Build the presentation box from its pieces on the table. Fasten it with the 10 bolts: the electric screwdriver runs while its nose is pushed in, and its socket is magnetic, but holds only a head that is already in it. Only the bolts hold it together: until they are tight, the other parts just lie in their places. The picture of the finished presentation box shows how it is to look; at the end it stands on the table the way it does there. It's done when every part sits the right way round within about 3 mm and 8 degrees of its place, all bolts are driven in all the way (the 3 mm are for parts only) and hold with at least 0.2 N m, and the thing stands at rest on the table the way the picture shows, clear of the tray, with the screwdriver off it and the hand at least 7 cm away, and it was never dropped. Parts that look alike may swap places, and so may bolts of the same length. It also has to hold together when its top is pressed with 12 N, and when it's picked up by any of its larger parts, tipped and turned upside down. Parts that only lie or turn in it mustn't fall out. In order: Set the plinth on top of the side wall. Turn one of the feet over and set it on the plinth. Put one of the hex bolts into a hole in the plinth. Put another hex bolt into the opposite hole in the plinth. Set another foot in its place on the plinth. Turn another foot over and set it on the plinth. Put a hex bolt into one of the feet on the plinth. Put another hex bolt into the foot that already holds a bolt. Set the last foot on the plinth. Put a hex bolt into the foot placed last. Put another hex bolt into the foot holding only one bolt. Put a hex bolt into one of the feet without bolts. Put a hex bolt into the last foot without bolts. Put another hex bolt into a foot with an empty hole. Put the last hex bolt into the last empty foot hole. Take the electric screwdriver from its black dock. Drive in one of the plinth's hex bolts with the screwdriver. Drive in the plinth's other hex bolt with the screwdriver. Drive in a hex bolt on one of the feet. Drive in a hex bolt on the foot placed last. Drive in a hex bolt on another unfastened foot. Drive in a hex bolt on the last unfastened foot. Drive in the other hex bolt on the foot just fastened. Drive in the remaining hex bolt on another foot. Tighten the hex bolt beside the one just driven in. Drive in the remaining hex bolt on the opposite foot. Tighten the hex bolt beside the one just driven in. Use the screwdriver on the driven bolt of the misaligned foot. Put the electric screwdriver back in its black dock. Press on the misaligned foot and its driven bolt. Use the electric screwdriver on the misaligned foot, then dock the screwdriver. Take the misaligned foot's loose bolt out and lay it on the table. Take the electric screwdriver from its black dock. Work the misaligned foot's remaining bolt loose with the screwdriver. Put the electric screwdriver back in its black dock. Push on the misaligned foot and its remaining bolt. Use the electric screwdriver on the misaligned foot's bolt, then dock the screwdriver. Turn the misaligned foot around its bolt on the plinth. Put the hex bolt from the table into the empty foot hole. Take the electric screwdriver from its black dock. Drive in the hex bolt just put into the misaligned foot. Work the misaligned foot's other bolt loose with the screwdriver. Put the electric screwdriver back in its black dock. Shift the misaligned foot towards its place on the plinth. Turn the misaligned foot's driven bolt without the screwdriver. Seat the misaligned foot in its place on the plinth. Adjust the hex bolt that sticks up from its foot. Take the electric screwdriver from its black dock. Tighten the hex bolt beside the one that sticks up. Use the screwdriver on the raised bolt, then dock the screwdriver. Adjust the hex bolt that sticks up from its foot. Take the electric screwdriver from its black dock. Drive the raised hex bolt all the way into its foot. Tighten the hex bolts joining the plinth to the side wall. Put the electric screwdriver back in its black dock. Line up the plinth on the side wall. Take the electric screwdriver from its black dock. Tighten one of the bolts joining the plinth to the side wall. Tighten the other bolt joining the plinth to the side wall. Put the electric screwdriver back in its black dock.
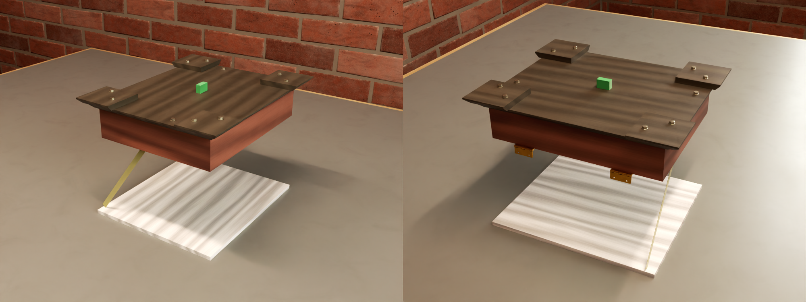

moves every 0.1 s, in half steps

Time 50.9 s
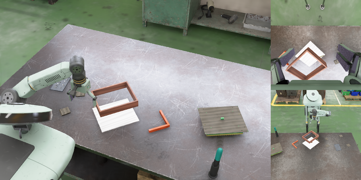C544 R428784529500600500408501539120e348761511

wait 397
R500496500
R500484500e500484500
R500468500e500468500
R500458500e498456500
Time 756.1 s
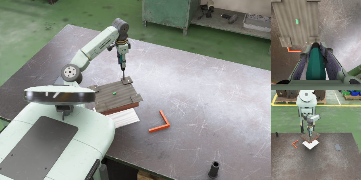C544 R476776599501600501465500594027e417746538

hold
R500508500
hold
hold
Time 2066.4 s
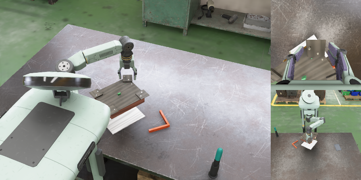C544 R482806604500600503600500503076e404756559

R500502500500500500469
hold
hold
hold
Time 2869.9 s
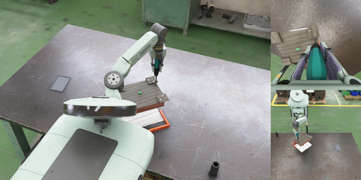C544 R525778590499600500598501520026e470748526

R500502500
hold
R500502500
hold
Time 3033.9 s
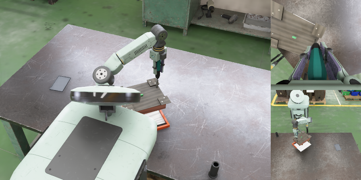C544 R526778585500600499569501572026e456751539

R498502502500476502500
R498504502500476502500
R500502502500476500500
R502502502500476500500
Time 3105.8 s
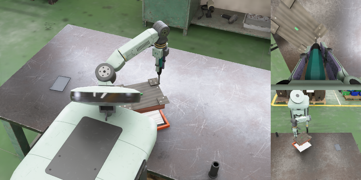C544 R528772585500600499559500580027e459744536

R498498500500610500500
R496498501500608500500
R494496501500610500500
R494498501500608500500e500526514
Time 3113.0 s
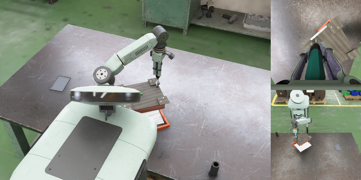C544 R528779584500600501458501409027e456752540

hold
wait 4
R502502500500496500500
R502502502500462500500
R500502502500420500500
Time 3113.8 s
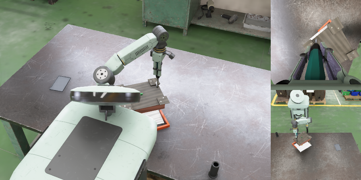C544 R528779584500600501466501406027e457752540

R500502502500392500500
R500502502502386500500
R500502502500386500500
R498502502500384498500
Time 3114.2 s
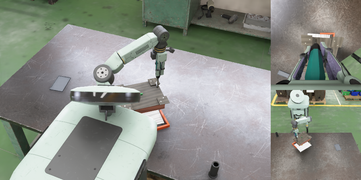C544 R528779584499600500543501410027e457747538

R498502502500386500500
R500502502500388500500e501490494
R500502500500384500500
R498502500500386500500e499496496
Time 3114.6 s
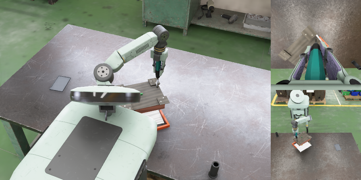C544 R527779585499600499595501469027e457744536

R498502500500386500500e498504500
R498502500500388500500
R500502500500384500500e496504503
R500502498500386500500
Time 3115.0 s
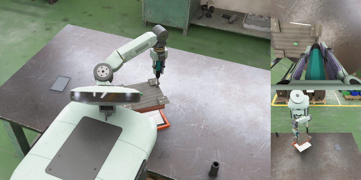C544 R527779585499600499588501548027e457743535

R500502500500384500500e494508503
R498502498500386498500e494504499
R500502498500386498500
R500502498500390500500
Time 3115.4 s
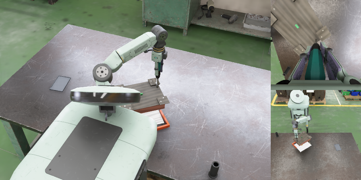C544 R526779585501600498525501597027e456743535

R500502500500422500500
R500502500500466500500
hold
hold
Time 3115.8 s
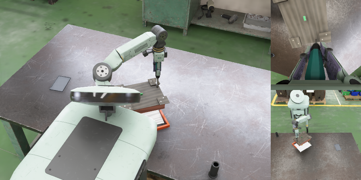C544 R526779584501600498490502600027e456740533

hold
hold
R500500500
hold
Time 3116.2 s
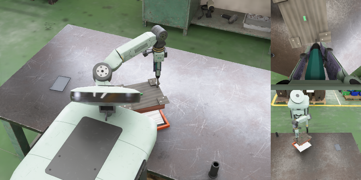C544 R526779584501600499490502600027e456740533

hold
hold
hold
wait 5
R500498502
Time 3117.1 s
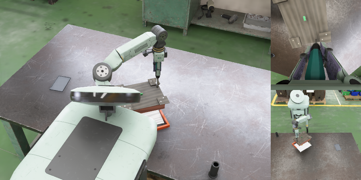C544 R526779584501600499491502600027e456740533

R500496502
R500492500
R500490498502500500500
R500488498
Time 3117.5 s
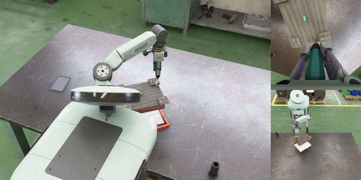C544 R526778584501600499491501600027e456740533

R500490500
hold
hold
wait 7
R500496500
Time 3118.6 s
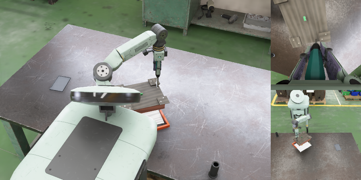C544 R526777585501600499491501600027e456740533

R500492500
R502484500
R504478499
R508480499500502500500
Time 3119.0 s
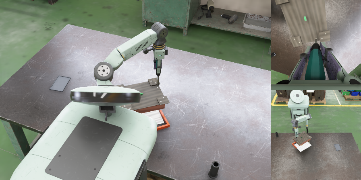C544 R527774585501600499491501600027e457739532

R510488498502504502500
R510498498e508506509
R506502499
R502504500
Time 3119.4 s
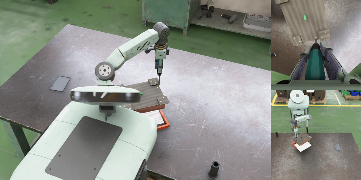C544 R529774584500600500493500600027e459739533

hold
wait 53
R500500500
R496502501
R492506499498498500500
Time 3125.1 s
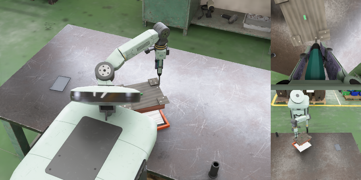C544 R528774584500600500493500600027e459740533

R490510500
R490510500498498498500e489512504
R492510501
R496508501
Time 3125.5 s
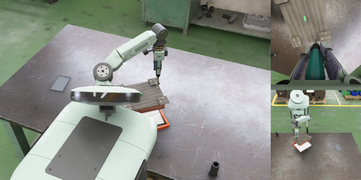C544 R526777585501600498491502600027e456742534

R498506500
R500504498
R500502498
R500502500
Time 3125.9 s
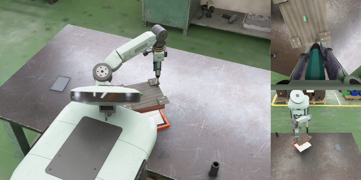C544 R526778584501600498491502600027e456742534

hold
R500500500
hold
R500500500
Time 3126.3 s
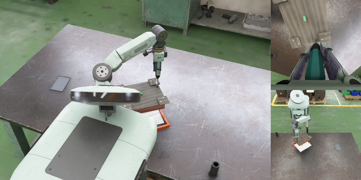C544 R526778584501600498491502600027e456742534

R500498500
hold
hold
hold
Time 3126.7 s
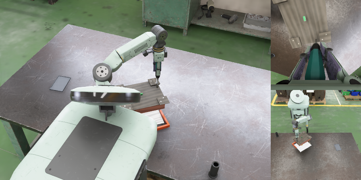C544 R526779585501600498491502600027e456742534

hold
R500498500
hold
hold
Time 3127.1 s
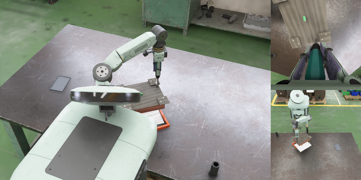C544 R526779585501600498491502600027e456742534

hold
hold
hold
hold
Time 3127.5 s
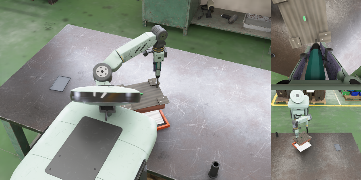C544 R526779585501600498491502600027e456742534

R500500498
hold
hold
hold
hold
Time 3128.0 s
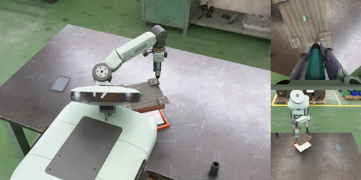C544 R526779584501600499491501600027e455742534

hold
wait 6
R500498500500506500500
R500498502500546500500
R500498502500590500500
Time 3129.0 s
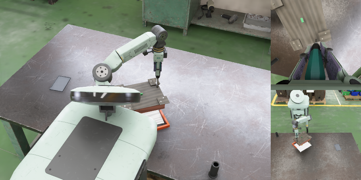C544 R526779584501600499503501600027e455743535

R500498502500614500500
R502498502500616500500
R502498502500618500500
R502498502500618500500
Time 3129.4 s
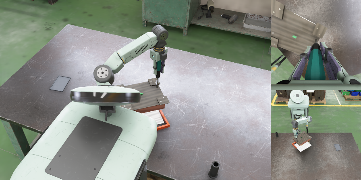C544 R527779585499600498581501559027e457748538

R502498500500618500500
R502496500500620500500
R502496500500620500500
R502496500500618500500
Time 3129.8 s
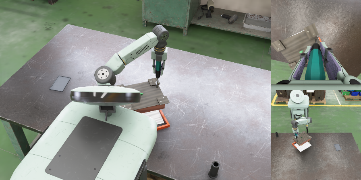C544 R527779585499600499598501478027e458752540

R502496498500618498500e500504502
R502496498500618500500
R502496498500616500500
R502496498500618500500e498496498
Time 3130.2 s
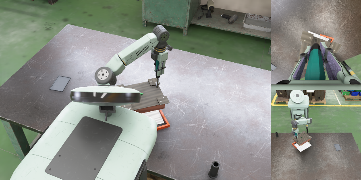C544 R528779585499600500559501419027e458754541

R502496498500620500500
R500496498500618500500
R500498498500618500500e495496497
R500498498500618500500
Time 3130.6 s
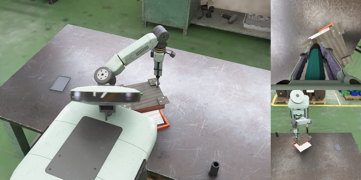C544 R528779584500600500468500405027e457754541

R500498498500620500500e496502499
R500498498500608500500e495494495
R500498500500572500500
Re495490495
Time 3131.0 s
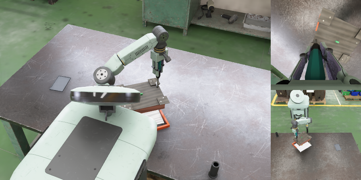C544 R527779584500600500419500442027e456753540

R500496500500506498500
hold
hold
hold
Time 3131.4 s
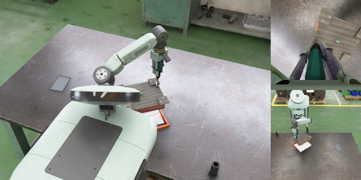C544 R527779584501600500418501442027e456753540

hold
hold
hold
hold
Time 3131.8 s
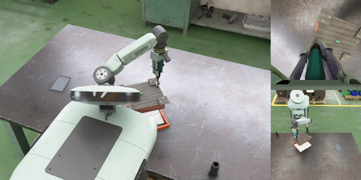C544 R527779584501600500418501442027e456753540

R500494500
R500490500
R500488500
R500488498502500500500
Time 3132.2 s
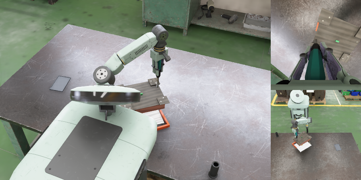C544 R528777584501600500418501442027e456752540

hold
hold
hold
R500498500
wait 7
R500496500
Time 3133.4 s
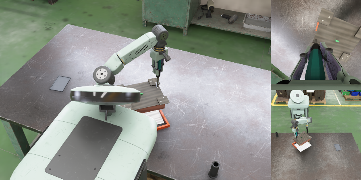C544 R527777584501600501418501442027e456752540

R500490500
R500482498500494500500
R500474498500480500500
R500476500500458500500
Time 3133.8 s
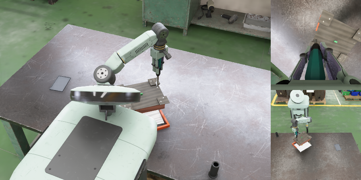C544 R527773584501600501424501435027e457750539

R502484500500430500500
R502490500500408500500
R502494500500396500500
R500496500500392500500
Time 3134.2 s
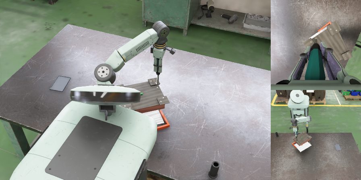C544 R528772584500600500479500402027e458746537

R500498500500388500500
R500498498500390500500
R500498498500388500500e505486491
R502498498500390500500e505494495
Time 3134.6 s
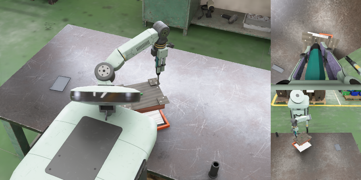C544 R528772584499600500555500416027e459741535

R502498500500388500500e506498499
R502498500500390502500e505502503
R502498498500392502500
R502498498500390500500e502498500
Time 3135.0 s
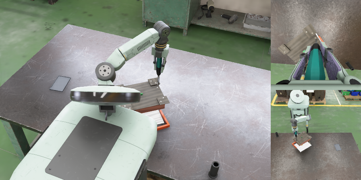C544 R528772584499600499598501480027e460741535

R502498498500388500500e502500500
R500498500500390500500e502500500
R500500500500390502500e500502502
R500502500500392502500
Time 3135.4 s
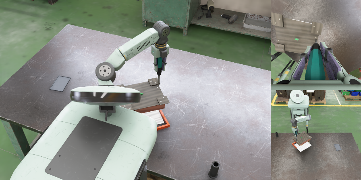C544 R528772583499600498584502555027e460741535

R502506500502394500500e494506503
R500506500502408500500
R500504500502434500500
R500502498502460500500
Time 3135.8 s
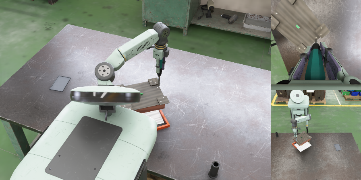C544 R528774584500600499541501591027e459741534

R500500498502482500500
hold
hold
hold
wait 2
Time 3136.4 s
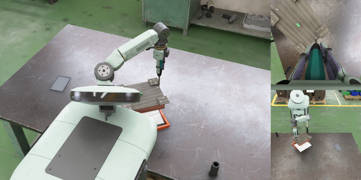C544 R528774583500600500536500593027e458740534

hold
hold
R500498500
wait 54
R500496500500504500500
R500492500500510500500
R500490500500530500500
